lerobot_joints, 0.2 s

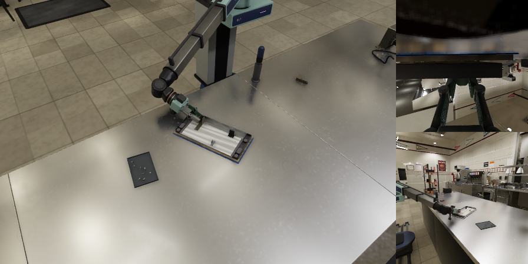R joints 62 78 230 230 71 -85 78, 662 -701 804, 84 41 -35, -45 89 -2, 24. Torso joints 580. Base. Camera 1376 -1156 1647, -56 36 -74, 54 84 -1
{"j1.pos": 62.2, "j2.pos": 78.3, "j3.pos": 229.8, "j4.pos": 229.8, "j5.pos": 70.7, "j6.pos": -84.6, "j7.pos": 78.2, "grip.pos": 25, "t1.pos": 580.0, "forward.pos": 0.0, "left.pos": 0.0, "turn_left.pos": 0.0}

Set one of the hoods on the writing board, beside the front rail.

{"j1.pos": 62.2, "j2.pos": 78.3, "j3.pos": 229.8, "j4.pos": 229.8, "j5.pos": 70.6, "j6.pos": -84.6, "j7.pos": 78.2, "grip.pos": 40, "t1.pos": 579.9, "forward.pos": 0.0, "left.pos": 0.0, "turn_left.pos": 0.0}
